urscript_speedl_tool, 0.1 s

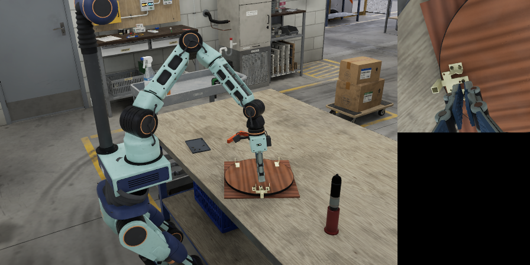R 203 805 1311, 9 99 -13, 2 13 99, 6. Base. Camera 1635, -3 41 91, 100 6 0

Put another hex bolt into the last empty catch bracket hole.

speedl(in_tool([0.003, -0.002, 0.000, -0.04, -0.01, 0.01]), a=5)
rq_move(255)
set_base([0.000, 0.000, 0.00])
